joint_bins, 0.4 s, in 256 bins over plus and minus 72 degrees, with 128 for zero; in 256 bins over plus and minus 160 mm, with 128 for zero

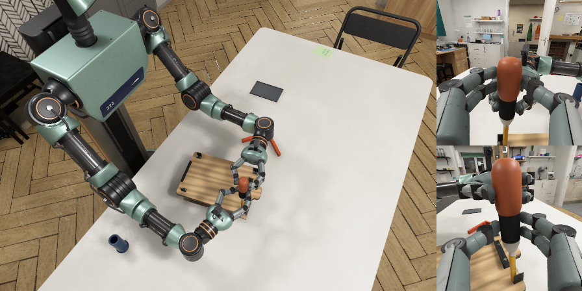R joints 39 8 53 95 -83 0, 655 -84 205, 20 98 -2, 98 -20 3, 22, tips 0 -19 144, 12 20 147, -12 21 146. L joints 41 -8 56 84 -76 5, 655 -70 252, 16 -99 3, -99 -16 -2, 27, tips 0 22 145, 12 -22 145, -12 -22 145. Torso joints 671. Base. Camera 831 -444 1088, -32 46 -83, 86 51 -5

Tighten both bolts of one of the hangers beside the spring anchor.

128 128 126 128 128 127 15 128 128 129 128 127 128 128 127 127 128 128 126 129 128 127 26 128 128 128 128 128 128 128 128 128 128 128 128 128
